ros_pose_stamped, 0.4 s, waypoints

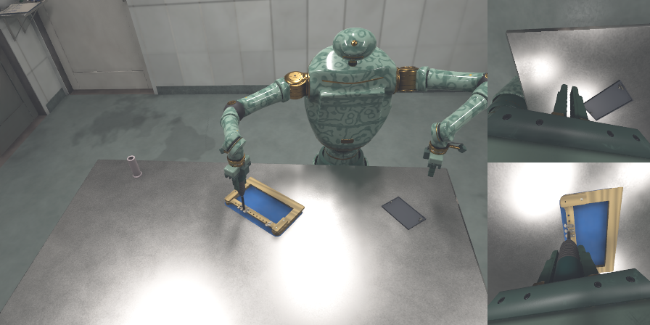R 550 -474 177, 0 -1 -100, -85 52 -1, 35. L 439 300 112, 0 0 -100, 94 -34 0, 7. Base. Camera 1647 -252 1282, -74 -13 -66, -8 99 -11
right_pose: {position: {x: 0.5502, y: -0.4738, z: 0.1769}, orientation: {x: 0.488, y: -0.873, z: 0.003, w: 0.000}}
right_gripper: {position: 0.0354}
left_pose: {position: {x: 0.4394, y: 0.3001, z: 0.1125}, orientation: {x: -0.817, y: -0.576, z: -0.003, w: 0.001}}
left_gripper: {position: 0.0072}
base: {forward: 0.0000, left: 0.0000, turn_left: 0.000}

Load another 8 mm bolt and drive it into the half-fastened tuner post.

right_pose: {position: {x: 0.5506, y: -0.4741, z: 0.1708}, orientation: {x: 0.488, y: -0.873, z: 0.001, w: 0.001}}
right_gripper: {position: 0.0255}
left_pose: {position: {x: 0.4402, y: 0.2995, z: 0.1124}, orientation: {x: -0.817, y: -0.576, z: -0.003, w: 0.001}}
left_gripper: {position: 0.0086}
base: {forward: 0.0000, left: 0.0001, turn_left: 0.000}
